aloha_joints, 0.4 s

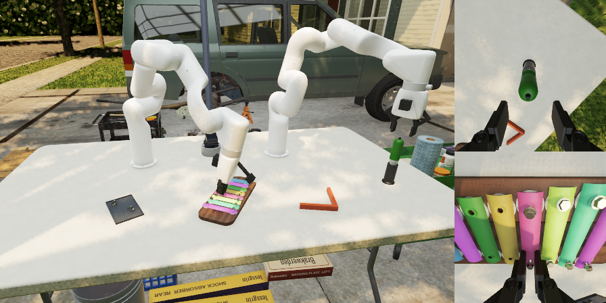R joints 48 26 -5 113 -1 54 -14, 417 -8 809, -12 -19 -97, 85 -52 0, 11. L joints -98 15 59 105 -14 68 84, 425 694 999, 0 0 -100, 87 50 0, 60. Camera 1308 -144 1360, -90 16 -41, 17 99 0
[-1.714, 0.257, 1.024, 1.830, -0.236, 1.183, 1.474, 0.67, 0.835, 0.446, -0.083, 1.968, -0.026, 0.947, -0.246, 0.12]

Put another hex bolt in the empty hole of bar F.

[-1.714, 0.257, 1.023, 1.829, -0.236, 1.184, 1.474, 0.67, 0.836, 0.450, -0.083, 1.961, -0.026, 0.950, -0.245, 0.29]
